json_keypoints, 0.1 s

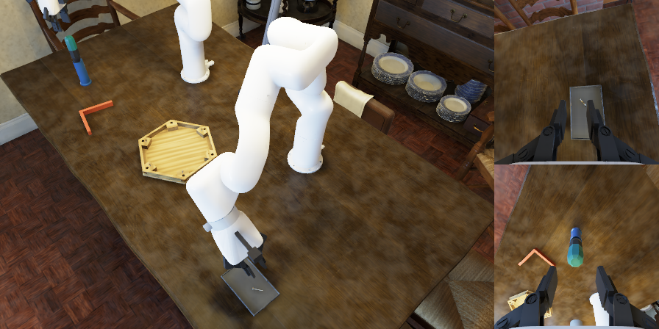R 451 -603 285, 1 0 -100, -80 -60 0, 56. L 518 561 149, -10 58 -81, 98 -7 -17, 30. Camera 828 886 1084, -42 -48 -77, -75 66 0
{"right": {"points": [449.9, -602.3, 405.5, 481.1, -579.8, 285.6, 420.3, -625.6, 285.3]}, "left": {"points": [529.6, 491.3, 246.2, 542.0, 559.5, 145.1, 493.1, 562.9, 153.7]}}

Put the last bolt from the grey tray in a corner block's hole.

{"right": {"points": [449.9, -602.7, 405.4, 481.0, -580.1, 285.5, 420.2, -625.9, 285.3]}, "left": {"points": [560.9, 478.6, 204.8, 550.3, 565.7, 118.6, 498.2, 552.6, 129.1]}}
